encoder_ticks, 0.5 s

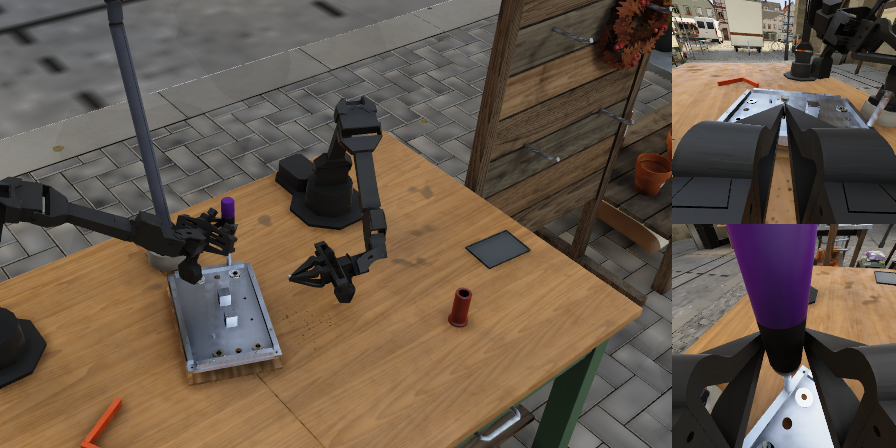R joints 66 16 103 90 40 70, 160 77 936, -31 87 -37, 94 34 0, 31. L joints 24 25 110 90 81 45, 360 119 898, -30 -95 -11, -95 30 0, 2. Camera 1455 -764 2194, -58 52 -63, 63 77 7
2800,2235,3217,3075,2500,2843,31,2317,2336,3299,3072,2971,2556,2

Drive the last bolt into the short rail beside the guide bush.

2800,2217,3192,3022,2501,2915,21,2317,2337,3299,3072,2972,2556,0
